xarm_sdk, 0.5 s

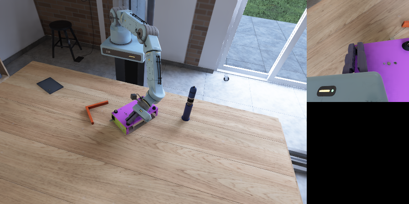R 730 309 95, 81 -48 -34, -51 -86 0, 6. Base. Camera 1326 542 825, -71 -14 -69, -26 96 7
arm.set_servo_cartesian([730.1, 308.6, 94.5, 179.7, -70.3, -30.1])
arm.set_gripper_position(73)
base.move(0.0, 0.0, 0.0)

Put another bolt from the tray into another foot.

arm.set_servo_cartesian([730.0, 308.8, 91.1, 179.7, -70.3, -30.1])
arm.set_gripper_position(70)
base.move(0.0, 0.1, 0.0)
